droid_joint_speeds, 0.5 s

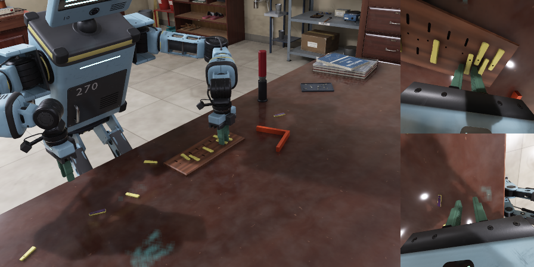R joints 124 67 -98 120 -91 85 -38, 439 -321 102, 0 0 -100, -100 0 0, 26. L joints 110 38 -91 85 -98 82 -122, 573 224 26, 0 0 -100, -16 99 0, 18. Torso joints 360. Base. Camera 1442 -632 731, -67 57 -48, 68 73 -8

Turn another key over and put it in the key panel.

[0.00, 0.00, 0.00, 0.00, 0.00, 0.00, 0.00, 0.76, 0.08, 0.02, 0.04, 0.04, 0.05, 0.10, 0.01, 0.76, 0.000, 0.000, 0.000, 0.000]
